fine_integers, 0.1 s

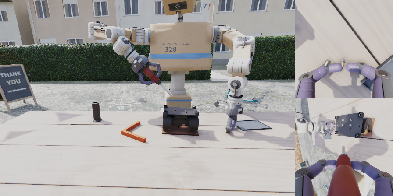R 388 -151 229, 0 70 -71, 0 -71 -70, 23, tips 0 -20 130, 0 19 130. L 470 199 -5, 0 0 -100, -81 59 0, 7, tips 0 12 127, 0 -12 127. Base. Camera 1160 -131 366, -96 -8 -28, -8 100 -2
38835,-15116,22873,-23667,-32,39,2290,0,-2046,12993,0,1904,12962,46970,19920,-519,14209,-28003,61,742,0,1236,12675,0,-1166,12733,0,0,0

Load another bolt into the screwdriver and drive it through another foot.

38960,-15094,22918,-23688,-22,44,819,0,-655,12199,0,-295,11566,46805,20119,-1535,14218,-27983,23,0,0,109,12264,0,575,11869,1,-6,-1
